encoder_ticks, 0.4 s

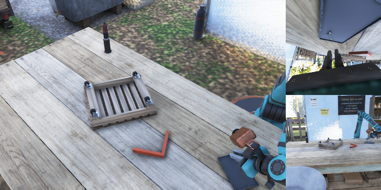R joints -17 10 112 -41 92 117, 622 17 60, -24 -75 -62, 96 -10 -26, 10. Base. Camera 1258 153 889, -52 -52 -68, -69 72 -1
1858,2167,3322,1586,3099,3380,10,0,0,2048

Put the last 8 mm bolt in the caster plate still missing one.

1862,2178,3345,1595,3104,3628,10,0,0,2048
